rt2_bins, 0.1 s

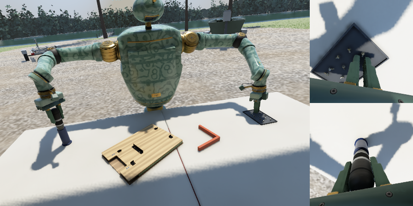R 354 -519 152, 0 -1 -100, 81 -59 1, 35. L 371 543 23, 7 4 -100, -55 83 0, 9. Base. Camera 1126 -124 534, -89 10 -44, 15 98 -9

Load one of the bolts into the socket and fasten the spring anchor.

0 128 128 128 128 128 128 254 128 128 126 128 128 128 233 128 128 128
